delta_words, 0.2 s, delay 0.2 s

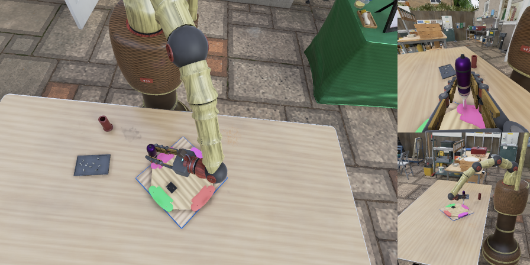R -124 805 300, -87 35 36, 38 -1 93, 34. Base. Camera 959, 7 89 45, 100 -8 0

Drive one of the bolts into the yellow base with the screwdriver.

R left 1 down 4 tipaway 0 close 13
